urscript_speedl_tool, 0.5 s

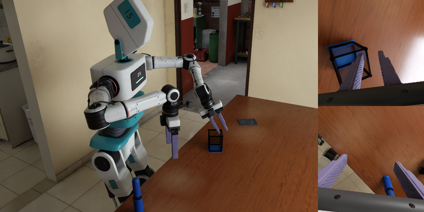R 20 701 1101, -1 100 0, 17 0 -99, 110. L 315 827 1464, 45 89 -8, 89 -45 -8, 34. Base. Camera 1700, -2 41 91, 100 5 0

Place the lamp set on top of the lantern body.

speedl(in_tool([0.000, 0.000, 0.000, 0.00, 0.00, 0.00]), a=5) # right
rq_move(35) # right
speedl(in_tool([0.000, -0.007, -0.004, 0.00, 0.00, 0.00]), a=5) # left
rq_move(186) # left
set_base([0.000, 0.000, 0.000])
